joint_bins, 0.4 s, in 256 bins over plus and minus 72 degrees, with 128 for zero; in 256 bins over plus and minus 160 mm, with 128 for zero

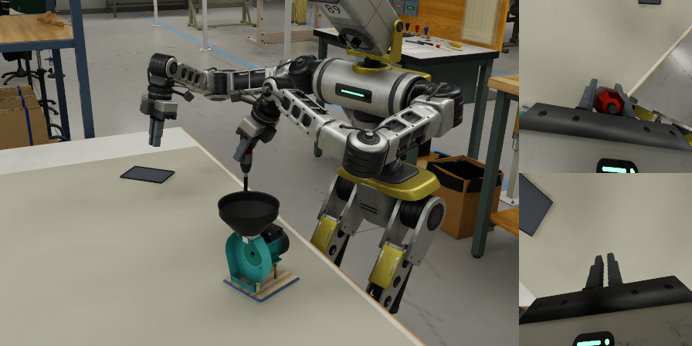R joints 55 65 -35 98 74 -103 22, 463 -400 192, 20 0 -98, 0 100 0, 9. L joints 80 4 -74 103 72 -80 22, 360 -149 200, 14 -47 -87, -96 -27 -1, 30. Torso joints 355. Base. Camera 1278 920 724, -62 -68 -38, -74 67 1

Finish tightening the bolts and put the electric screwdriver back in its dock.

128 128 128 128 128 128 128 22 119 130 119 128 118 136 127 0 128 128 128 128
